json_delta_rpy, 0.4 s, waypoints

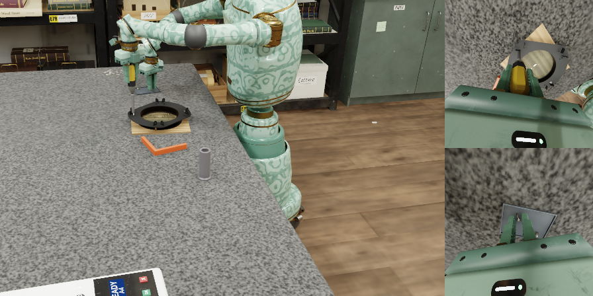R 471 -204 24, 0 0 -100, 83 56 0, 15. L 599 122 197, -1 0 -100, -88 -47 1, 29. Base. Camera 816 2150 975, -25 -84 -47, -96 27 4

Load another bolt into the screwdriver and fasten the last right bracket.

{"right": {"position": {"x": -0.1, "y": 0.0, "z": 0.1}, "rotation": {"roll": 0.2, "pitch": 0.3, "yaw": -0.2}}, "left": {"position": {"x": -1.8, "y": 0.9, "z": -0.7}, "rotation": {"roll": -0.8, "pitch": -0.7, "yaw": 0.1}, "grip": 0.17}, "base": {"forward": 0.3, "left": -0.6, "turn_left": 0.0}}
